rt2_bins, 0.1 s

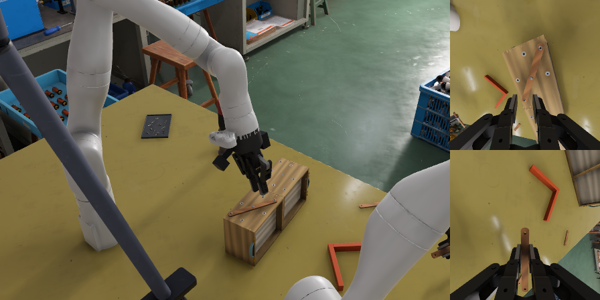R 488 -406 129, -1 50 -86, 35 81 47, 12. L 330 14 189, 0 -32 -95, 19 93 -31, 26. Camera -348 -544 945, 57 56 -60, 68 -73 -4

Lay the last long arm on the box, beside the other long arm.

0 124 145 135 140 130 123 230 131 128 130 118 132 137 178
